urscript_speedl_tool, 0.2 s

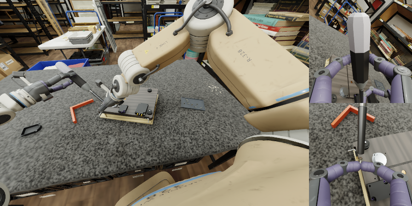R -236 373 349, -61 73 31, 42 -3 91, 0, tips 0 -7 130, 0 6 130. L -356 245 392, 48 5 87, 61 -73 -29, 25, tips 0 21 145, 0 -21 146. Base. Head -29 46. Camera 1256, 0 72 70, 100 0 0

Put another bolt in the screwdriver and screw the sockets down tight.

speedl(in_tool([0.019, 0.000, -0.002, 0.00, 0.00, 0.00]), a=5) # right
rq_move(255) # right
set_thumb([0.000, 0.000, 0.000]) # right
set_index([0.000, 0.000, 0.000]) # right
speedl(in_tool([0.000, 0.000, 0.000, 0.00, 0.00, 0.00]), a=5) # left
rq_move(235) # left
set_thumb([0.000, 0.000, 0.000]) # left
set_index([0.000, 0.000, 0.000]) # left
set_base([0.000, 0.000, 0.00])
set_head([0.00, 0.00])
